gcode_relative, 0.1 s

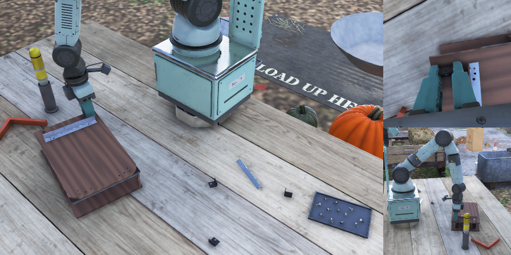R 328 -185 90, -8 2 -100, 24 97 0, 19. Camera 835 708 871, -56 -51 -66, -67 75 -1

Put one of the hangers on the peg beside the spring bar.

G91 G1 X-0.1 Y0.0 Z-0.7 A0.0 B0.0 C0.0 S32.7
